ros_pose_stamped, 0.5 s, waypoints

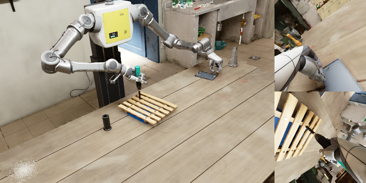R 573 -118 187, 87 41 -26, -49 73 -49, 0, tips 25 83 120, 25 78 91, 6 49 78, -12 46 76. L 597 529 37, 0 0 -100, -97 -26 0, 0, tips 18 -39 122, 19 -62 124, 7 -47 80, -11 -43 71. Base. Camera 1603 -912 876, -71 50 -50, 61 79 -7
right_pose: {position: {x: 0.5733, y: -0.1178, z: 0.1868}, orientation: {x: -0.369, y: 0.702, z: -0.027, w: 0.608}}
right_gripper: {position: 0.0000}
right_thumb: {thumb_x: 0.0252, thumb_y: 0.0830, thumb_z: 0.1196}
right_index: {index_x: 0.0252, index_y: 0.0779, index_z: 0.0908}
right_middle: {middle_x: 0.0061, middle_y: 0.0486, middle_z: 0.0777}
right_ring: {ring_x: -0.0124, ring_y: 0.0458, ring_z: 0.0763}
left_pose: {position: {x: 0.5973, y: 0.5287, z: 0.0366}, orientation: {x: -0.794, y: 0.609, z: 0.000, w: 0.003}}
left_gripper: {position: 0.0000}
left_thumb: {thumb_x: 0.0178, thumb_y: -0.0393, thumb_z: 0.1219}
left_index: {index_x: 0.0193, index_y: -0.0622, index_z: 0.1237}
left_middle: {middle_x: 0.0070, middle_y: -0.0469, middle_z: 0.0800}
left_ring: {ring_x: -0.0108, ring_y: -0.0435, ring_z: 0.0712}
base: {forward: 0.0000, left: 0.0000, turn_left: 0.000}

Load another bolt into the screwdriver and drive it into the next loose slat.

right_pose: {position: {x: 0.5750, y: -0.1164, z: 0.1793}, orientation: {x: -0.369, y: 0.704, z: -0.026, w: 0.605}}
right_thumb: {thumb_x: 0.0282, thumb_y: 0.0959, thumb_z: 0.1090}
right_index: {index_x: 0.0252, index_y: 0.0750, index_z: 0.0882}
right_middle: {middle_x: 0.0059, middle_y: 0.0487, middle_z: 0.0738}
right_ring: {ring_x: -0.0125, ring_y: 0.0465, ring_z: 0.0731}
left_pose: {position: {x: 0.5971, y: 0.5287, z: 0.0368}, orientation: {x: -0.794, y: 0.608, z: -0.001, w: 0.003}}
left_thumb: {thumb_x: 0.0178, thumb_y: -0.0391, thumb_z: 0.1220}
left_middle: {middle_x: 0.0070, middle_y: -0.0469, middle_z: 0.0802}
left_ring: {ring_x: -0.0108, ring_y: -0.0435, ring_z: 0.0713}
base: {forward: 0.0000, left: -0.0001, turn_left: 0.000}
